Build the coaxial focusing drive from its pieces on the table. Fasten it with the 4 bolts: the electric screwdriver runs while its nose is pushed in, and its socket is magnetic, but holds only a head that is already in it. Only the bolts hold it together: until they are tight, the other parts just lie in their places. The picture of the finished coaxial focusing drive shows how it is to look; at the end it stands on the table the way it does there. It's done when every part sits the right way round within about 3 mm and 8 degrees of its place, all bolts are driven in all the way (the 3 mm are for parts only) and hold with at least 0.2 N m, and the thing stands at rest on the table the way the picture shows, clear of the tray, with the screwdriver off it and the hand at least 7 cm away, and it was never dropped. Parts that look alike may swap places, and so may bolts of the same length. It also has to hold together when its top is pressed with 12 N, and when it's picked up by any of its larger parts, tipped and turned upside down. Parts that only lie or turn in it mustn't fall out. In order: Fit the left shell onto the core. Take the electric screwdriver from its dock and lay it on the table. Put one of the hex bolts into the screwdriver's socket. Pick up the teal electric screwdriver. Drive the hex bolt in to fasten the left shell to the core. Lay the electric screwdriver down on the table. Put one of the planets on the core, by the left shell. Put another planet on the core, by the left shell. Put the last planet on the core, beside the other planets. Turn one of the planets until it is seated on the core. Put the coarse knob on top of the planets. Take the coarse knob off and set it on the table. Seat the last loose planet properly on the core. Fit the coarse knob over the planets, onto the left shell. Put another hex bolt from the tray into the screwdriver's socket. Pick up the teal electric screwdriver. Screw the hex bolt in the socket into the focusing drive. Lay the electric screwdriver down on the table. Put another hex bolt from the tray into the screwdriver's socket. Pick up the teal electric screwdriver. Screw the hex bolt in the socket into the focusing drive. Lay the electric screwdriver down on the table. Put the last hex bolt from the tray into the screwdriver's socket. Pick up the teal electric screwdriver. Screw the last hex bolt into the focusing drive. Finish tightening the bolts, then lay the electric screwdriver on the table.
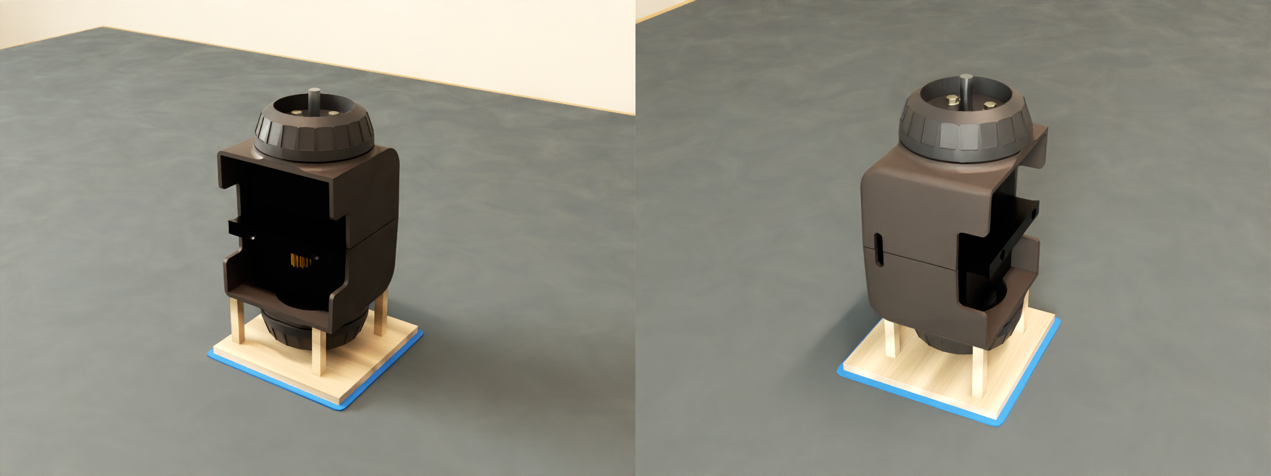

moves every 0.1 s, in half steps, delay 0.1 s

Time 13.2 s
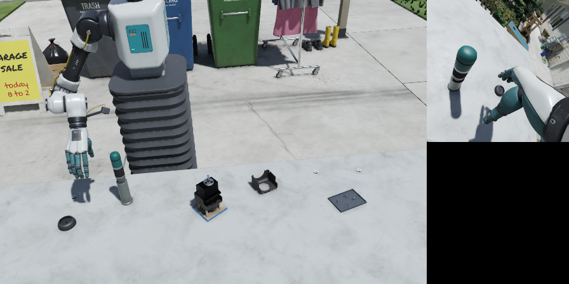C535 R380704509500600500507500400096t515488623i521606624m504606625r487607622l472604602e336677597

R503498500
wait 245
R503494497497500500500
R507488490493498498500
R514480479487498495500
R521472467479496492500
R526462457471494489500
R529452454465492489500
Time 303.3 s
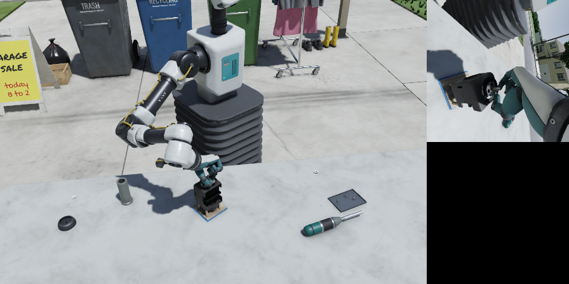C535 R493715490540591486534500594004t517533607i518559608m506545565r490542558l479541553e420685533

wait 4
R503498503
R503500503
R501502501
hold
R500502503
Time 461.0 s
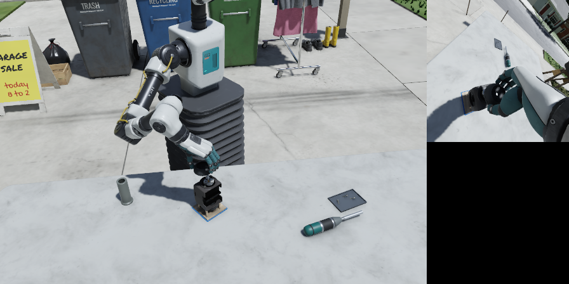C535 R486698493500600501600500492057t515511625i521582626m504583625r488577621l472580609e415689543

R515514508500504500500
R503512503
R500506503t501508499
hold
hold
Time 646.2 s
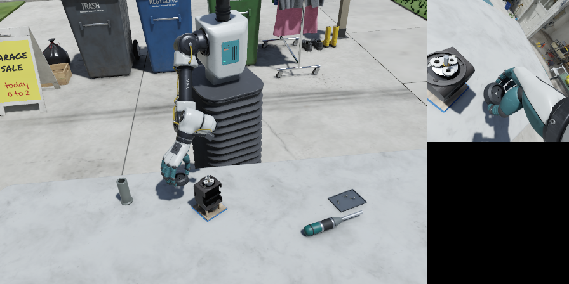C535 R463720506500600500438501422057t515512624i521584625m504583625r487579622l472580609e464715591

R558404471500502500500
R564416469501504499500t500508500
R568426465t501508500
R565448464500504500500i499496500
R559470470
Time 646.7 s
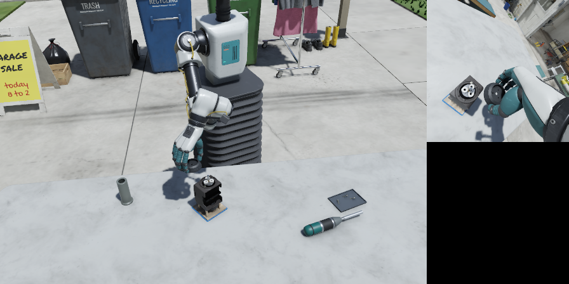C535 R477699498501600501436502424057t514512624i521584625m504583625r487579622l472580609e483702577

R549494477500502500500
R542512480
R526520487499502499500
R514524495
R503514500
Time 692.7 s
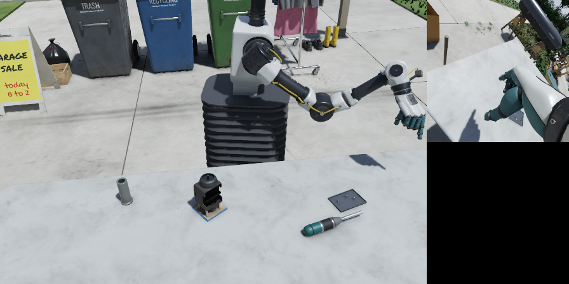C535 R674699535498600500543501409058t515498624i515598626m506544574r490540566l479539560e603697579

R474516483500470500500t501512484i500492489
R468518477500464500500t501510486i500490484
R466518477501460499500t501511490i501490484
R466520477501458499500t501511496i502490491
R466520477500458500500t501513499i502489497
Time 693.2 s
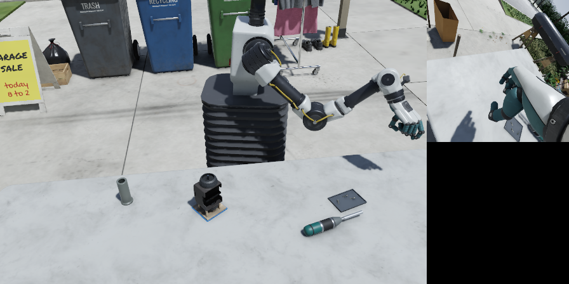C535 R668703530498600500563501423029t516517607i515579611m506544574r490540566l479539560e595704571

R467518476500458500500i502488500
R467518476500458500500i501488500
R467518476501460499500i500495500
R467520476501460499500t500504500i500496500
R467520476501458499500t500498499i501495498m500500499r500500499l500500499
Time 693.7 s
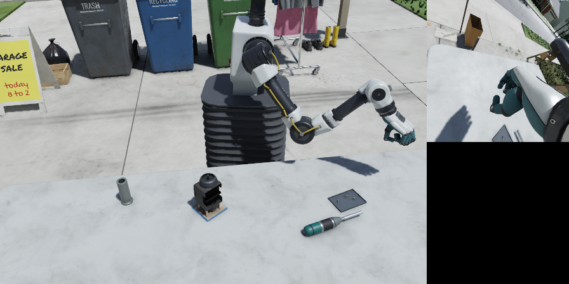C535 R661709524498600499586501449008t517530607i518563608m506543574r490540566l479539560e580709555

R466520477501458499500t500505496i502488494m500500497r500500497l500500498
R466518477501458499500t501512493i503484491m500500497l501500497
R466518477501460499500i502489495m500500497r500500497l501501497
R467518476500460500500t500497503i498509505m500500502r500500502l500500502
R466518477500458500500m500500503r500500502l500500502
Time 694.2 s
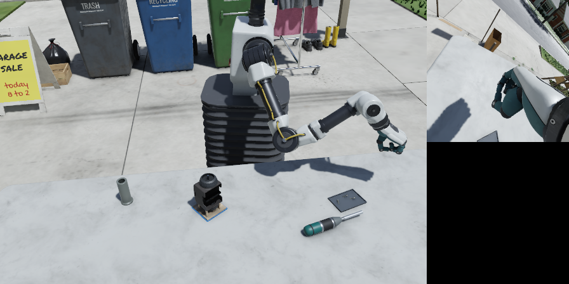C535 R653714518499600499598501481000t518539602i521550602m506543571r490540563l479539557e561704534

R467518476501458499500m500500502
R466518475501458499500m500500501r500500501l500500501
R466518475501460499500r500500501
R466520475503458500500
R467520476503460500500
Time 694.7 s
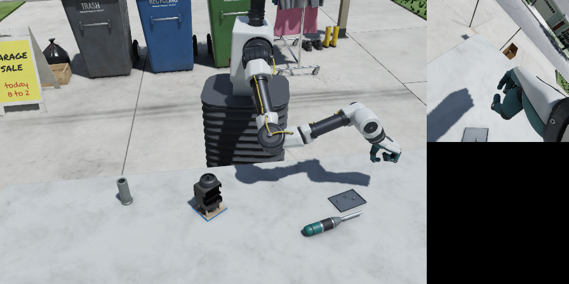C535 R645720512499600499599501516004t518533606i518560607m506543574r490540565l479539559e545691519

R467520476501460499500
R467520476500460500500
R466518475500458500500
R467518476500458500500
R467518476501458499500
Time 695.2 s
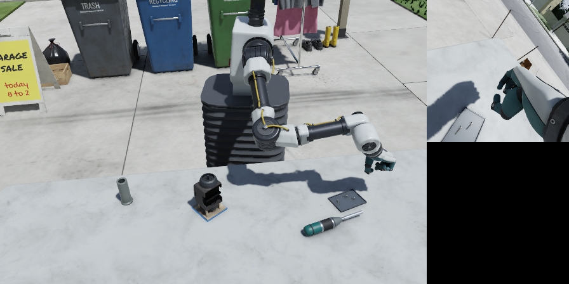C535 R637726505499600499588501548004t518533606i518560607m506543574r490540566l478539560e541682514

R467518476501458499500
R466520475500458500500
R467520476500458500500
R467520479500458500500
R467518479500460500500
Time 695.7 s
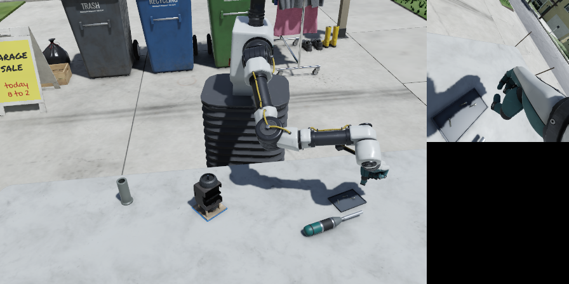C535 R629731499500600500566500575004t518533606i518560607m506543574r490540566l478539560e545682515

R467518479500462500500
R472516482500466500500
R478516488500472500500
R486518494499482501500
R490520498
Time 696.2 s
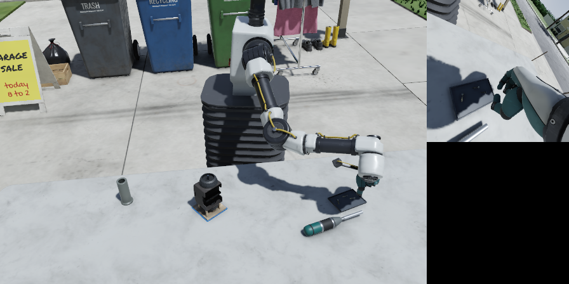C535 R623736494501600501541499591004t518533606i518560607m506543574r490540566l478539560e552685517

R493512501
hold
R497496503
hold
R500496503500498500500
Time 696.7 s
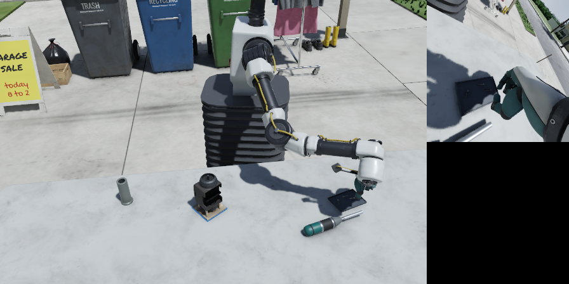C535 R622739493500600500538500593004t518533606i518560607m506543574r490540566l478539560e553687518

hold
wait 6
R497496503
hold
hold
hold
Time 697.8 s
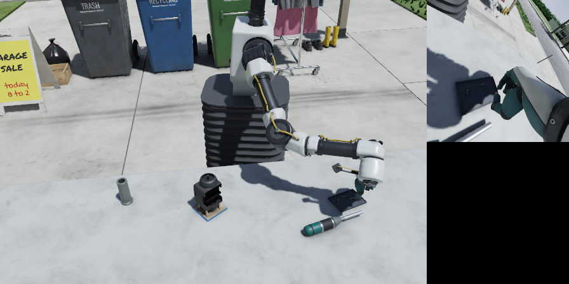C535 R622739493500600500537500593004t518533606i518560607m506543574r490540566l478539560e554687518

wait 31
R496500504t500501500
R493514510500494500500
R489530515500488500500
R489540521500486500500
R491538519499488499500
R492530512
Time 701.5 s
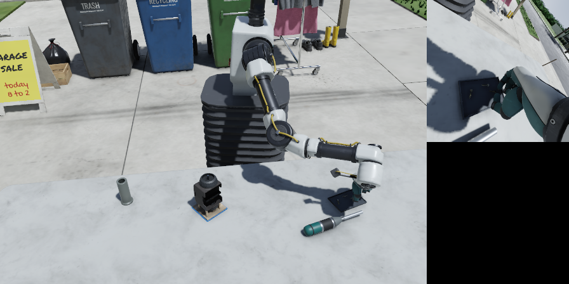C535 R620746496500600500531500595003t518534606i518560607m506543574r490540566l478539560e555689520

R494520508500496500500
hold
R497500503
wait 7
R500500503i500500501
R500502503
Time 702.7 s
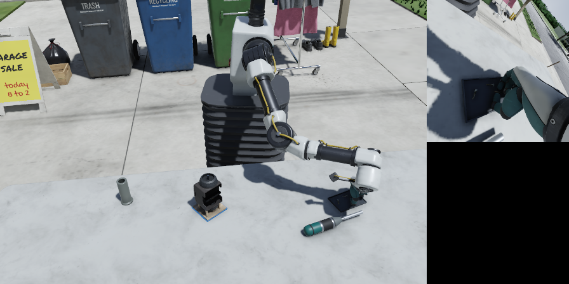C535 R620750497500600500528500596003t518534606i518560607m506543574r490540566l478539560e555692522

R497504503
R497504503i499500501
hold
hold
Rt500499501i499501502
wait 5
Ri499502503
Ri500501502
Rt500503499i500498500l500500499
R499504501t501506497i501495498m500500497r500500497l501500497
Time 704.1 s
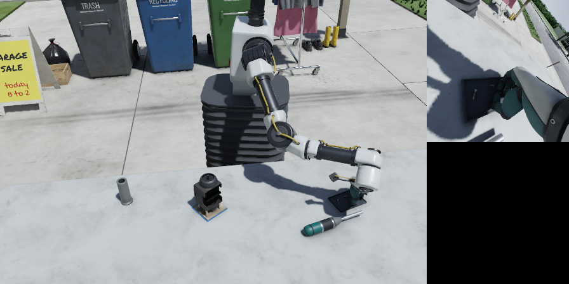C535 R620750497500600500528500596002t518534606i518560607m506543574r490540566l478539560e556692522

Rt501508496i501493497
Rm500500497r500500497l501501497
Rt500502500i500498500m500500497r500500497l501501497
Rt500500501i500500501m500500497r500500497
Rt500502500i500497500m500500497r500500497l500500498
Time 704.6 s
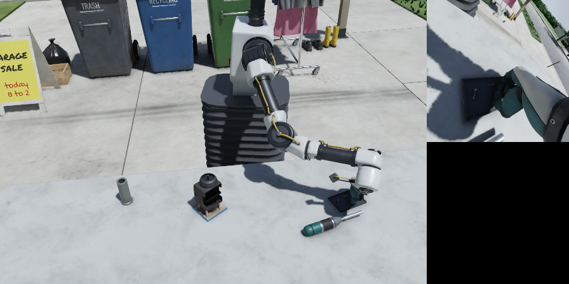C535 R620750497500600500528500596000t518540604i519554605m506543569r490540561l479540555e556692522

Rt500504498i501496499m500500497r500500497l500500498
Rt501509495i502492496m500500497r500501498
Rt501510494i502491495m500500497r500501498l500501498
Rt501512494i501489494m500501498
Rm500501498r499501499
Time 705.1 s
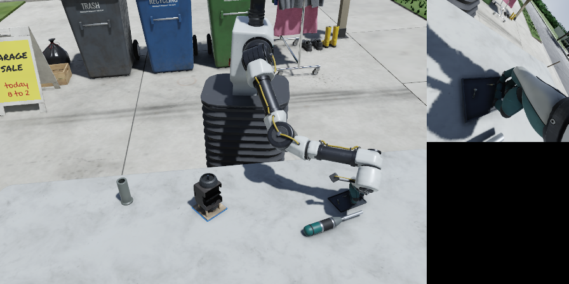C535 R620750497500600500528500596000t518541604i520554605m507543565r491541558l479541552e556692522

Rr499501499l500501499
Rm500501499
Rr500501499
Rr500502499
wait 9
R500494503
R499480501
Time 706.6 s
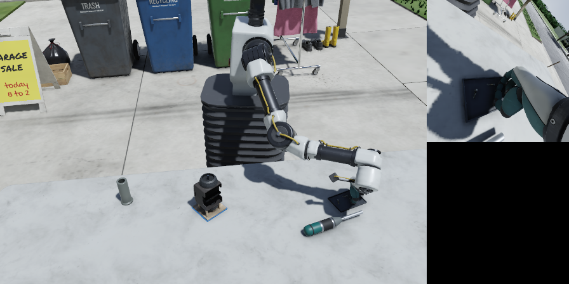C535 R620750497500600500528500596000t518541604i519554606m506545563r490543556l478542551e556692522

R497466500499504501500i502488492
R496462498497512503500
R494466497498520504500t502511493
R495472494500528508500
R495476491501534510500
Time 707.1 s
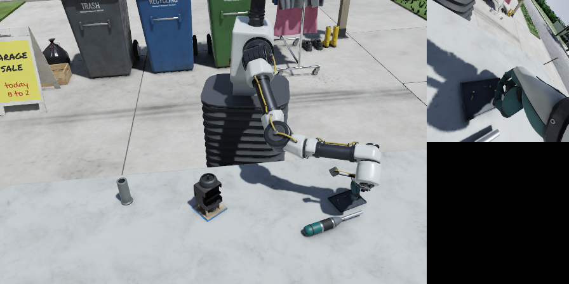C535 R619744496498600499534501594000t518541605i520554607m506545563r490543556l478542551e552689519

R496478490500540511500
R496478490498542510500
R496478490498540510500
R495480488498540510500
R495484488498540513500t503511493
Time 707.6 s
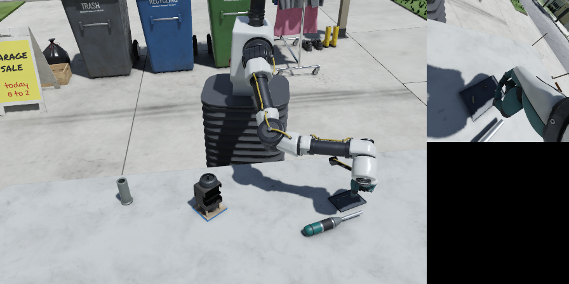C535 R618740493489599501561506579000t518541605i520554607m506545563r490543556l478542551e545684515

R495484488498540513500
R496486490498540510500
R495488488498540510500
R495488488498542510500
R495490488498542513500
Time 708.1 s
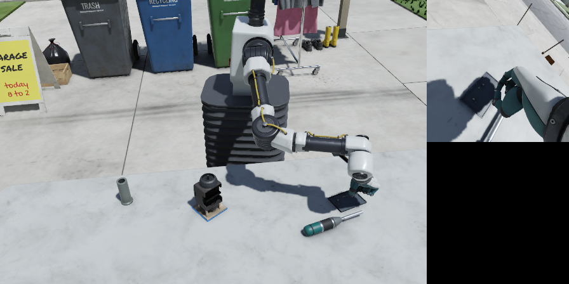C535 R617737490481598505583514555000t519541605i520554607m506545563r490543556l478542551e540679513

R495490488498540513500
R495490488498540513500
R493490487498540510500
R493492487498540510500
R493492487498540510500
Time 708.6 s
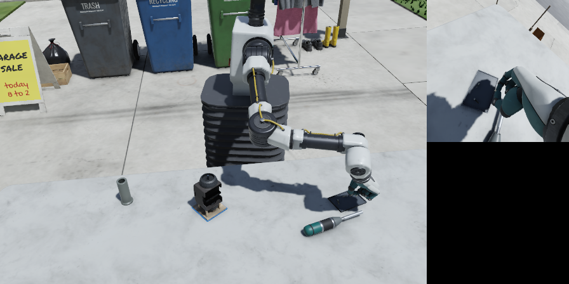C535 R616735487474596512594523524000t519541605i520554607m506545563r490543556l478542551e536674511

R495494488498540513500
R495494488498540513500
R495496488498542513500
R493494487497540511500
R493496487497540511500
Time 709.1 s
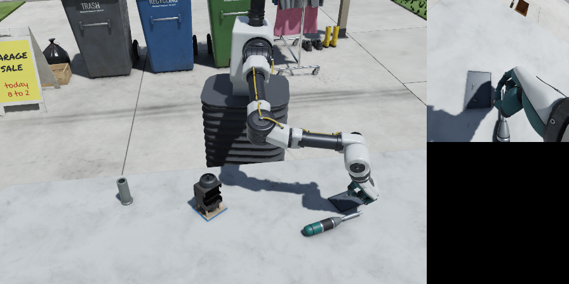C535 R615735484470593520594532491000t519541605i520554607m506545563r490543556l478542551e535672510

R493496487497540511500
R493498490500540511500
R493498490500540511500
R493500490500540511500
R492500488497540511500
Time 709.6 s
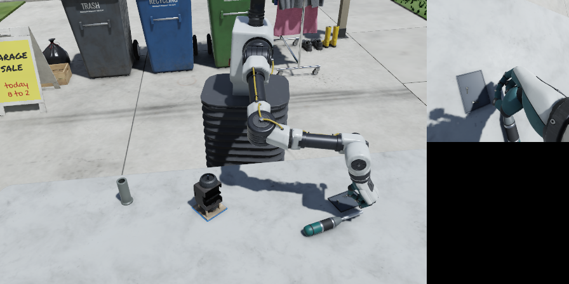C535 R614735480469590530583541461000t519541605i520554607m506545563r490543556l478542551e535674511

R493500487497540511500
R492502488498540513500
R492504488498540513500
R492506488498540513500
R493508487497540511500
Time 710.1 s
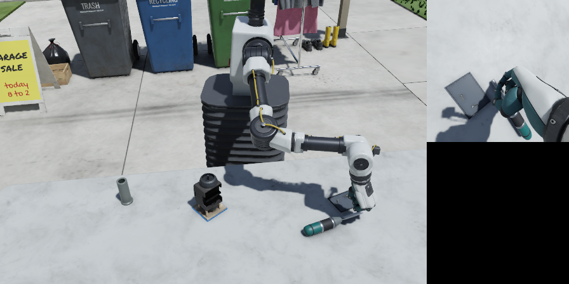C535 R613736477472588538561547436000t519541605i520554607m506545563r490543556l478542551e539680513

R493508490500540511500
R493508490500538511500
R492508491498536510500
R493506493497528508500
R493504495498520507500
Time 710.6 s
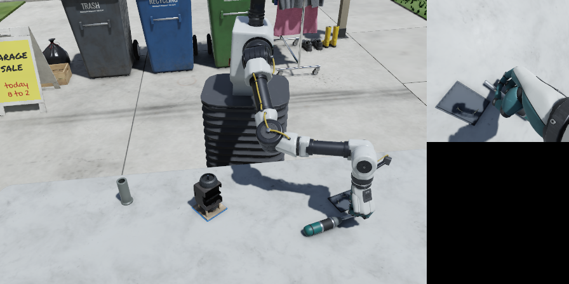C535 R612739474478586546533551420000t519541605i520554607m506545563r490543556l478542551e545686517

R496500498498512504500
hold
hold
hold
hold
hold
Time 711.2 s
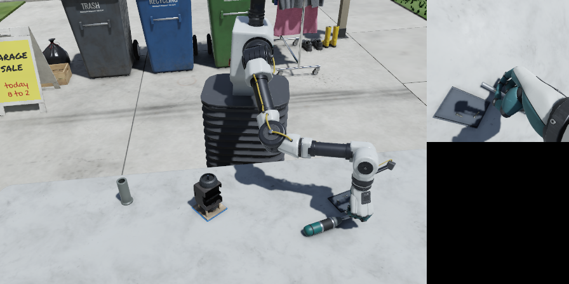C535 R611740473480586547523551417000t519541605i520554607m506545563r490543556l478542551e547688518

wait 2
Ri502488491
hold
Rt502511494
hold
Ri503488492
hold
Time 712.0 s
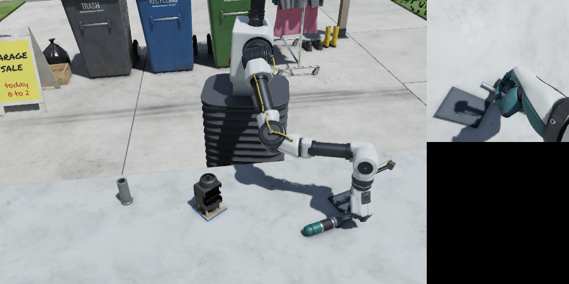C535 R611740473480586547523551417000t519541605i519554607m507545563r490543556l478542551e547688518

R500496503
R510496507
R526498514i503488491
R544502522501502499500
R558504528
R555506528
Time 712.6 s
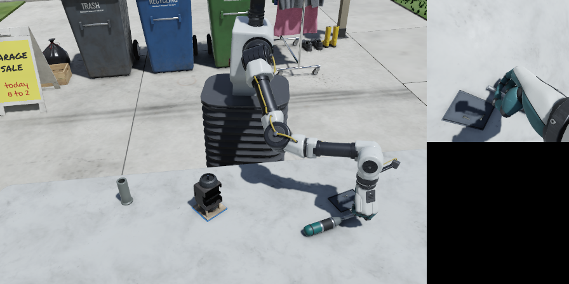C535 R617740476481586548523551417000t519541605i519554607m507545563r490543556l478542551e553691521

R543508523
R521516514
R505522506
R493520501
R489512500
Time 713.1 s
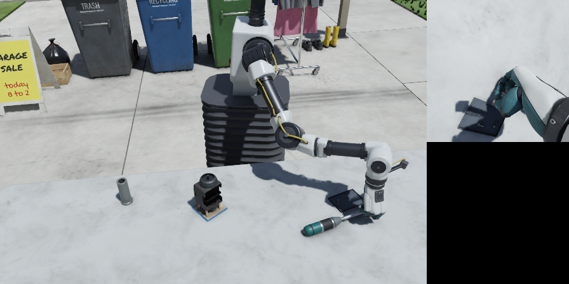C535 R624745479481586548522551417000t519541605i519554607m507545563r490543556l478542551e564695527

R490502498
R494498500
hold
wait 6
R497496503499502501500
R494496503
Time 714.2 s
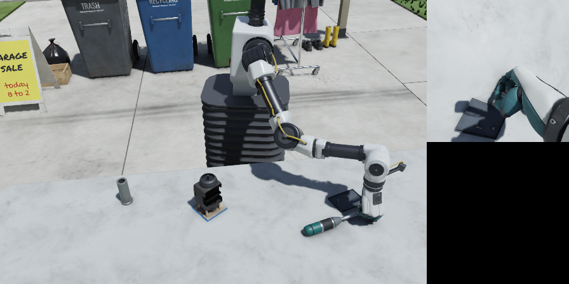C535 R623746478481586548522551417000t519541605i519554607m507545563r490543556l478542551e563695527

R493496501
R492496500499500499500
R492496500
R492498500
R493498498
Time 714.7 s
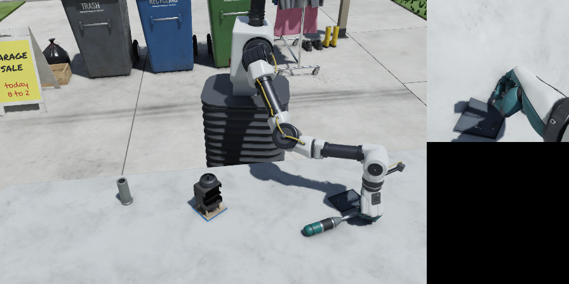C535 R622746478481586547522550416000t520541605i519554607m507545563r490543556l478542551e561696526

R493498498
R493498501
R493500504t500511494
R494500500500500497500
R496498498503500492500
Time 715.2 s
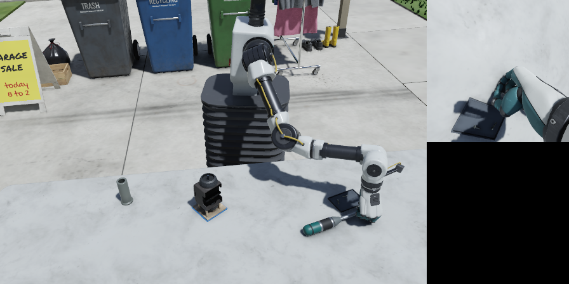C535 R621747478481586547522550416000t520541605i519554607m507545563r490543556l478542551e560696526

R494498500505500487500
R493498501506500483500
R493496501508500479500
R493494501508500479500
R493492501506500483500
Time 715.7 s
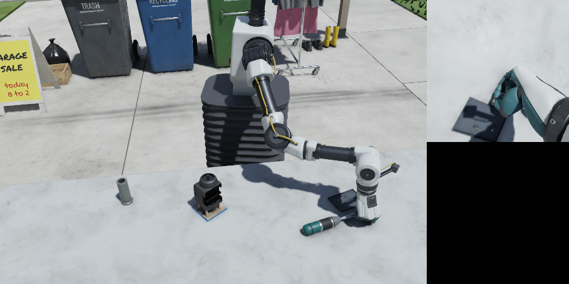C535 R622747478492586551529551419000t520541605i519554607m507545563r490543556l478542551e553694523

R493492501499500487500
R493494498486500488500
R494494500478500488500
R493494501472500488500i503488490
R494494503471502489500t499510494
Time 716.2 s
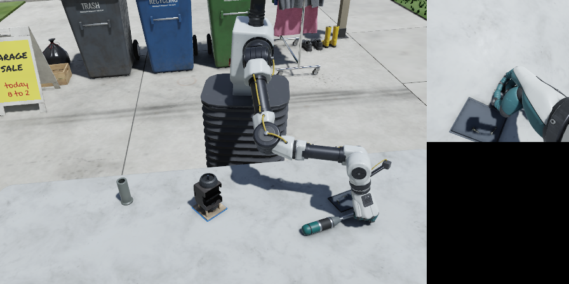C535 R621747477501590544534541416000t520541605i519554607m507545563r490543556l478542551e542690519

R494494503472502490500
R497496503472500490500
R496496501472500490500
R496498501471500489500
R496496501472500488500
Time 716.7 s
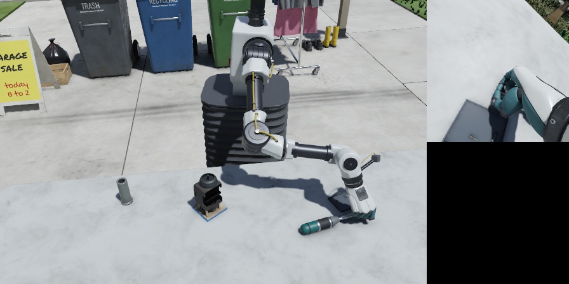C535 R621747476509597522536518408000t520541605i519554607m507545563r490543556l478542551e531688518

R496496501472500488500
R497496500472500490500
R496496498472500490500
R496496501472500490500
R494496503474500489500i503487490
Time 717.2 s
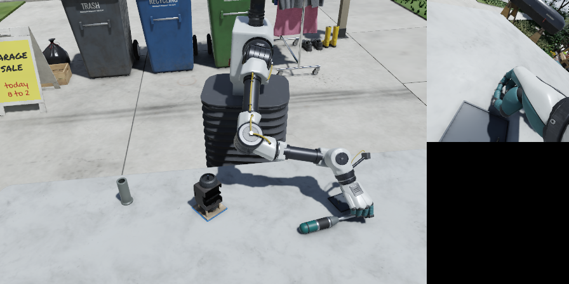C535 R621746475517599500537493407000t520541605i519554607m507545563r490543556l478542551e525690520

R494498503474500489500
R496498501471500489500
R496500501471500489500
R496500501471500489500
R494498500472500490500
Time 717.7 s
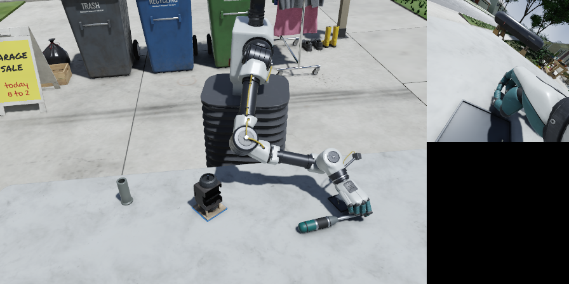C535 R620747474526594477535469412000t520541605i519554607m507545563r490543556l478542551e521697526

R496498498472500490500
R496498498474500489500
Rt498510494
R496496501506500500500
R496496501524500508500
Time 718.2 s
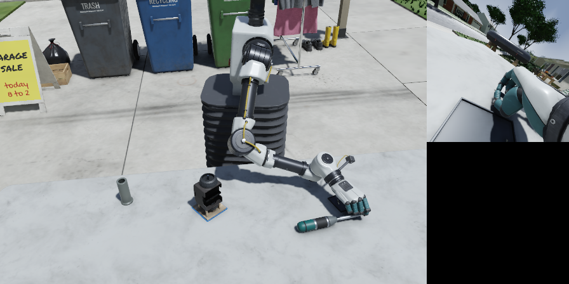C535 R620746473532586461532451419000t520541605i519554607m507545563r490543556l478542551e519703532

R494496500532500511500
R496496501533500513500
R496496501532500514500
R496496501533500513500
R496496501533500513500
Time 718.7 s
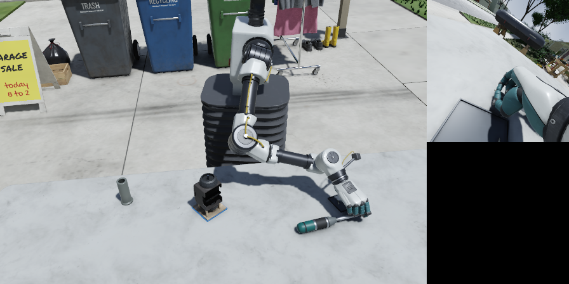C535 R619747474523596484536476410000t519541605i519554607m506545563r490543556l478542551e520694524

R494496500533500513500
R496496498533500513500
R496496498533500513500
R496496501533500513500
R494494503533500513500
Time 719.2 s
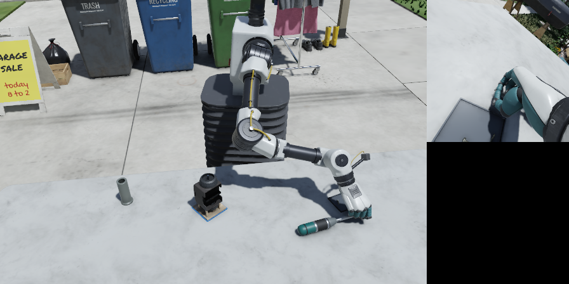C535 R618747475514599510537505407000t519541605i519554607m506545563r490543556l478542551e524684517

R493494501533500513500
R494496500533500513500
R496496501533500513500
R498496504525500510500
R498496504514500506500
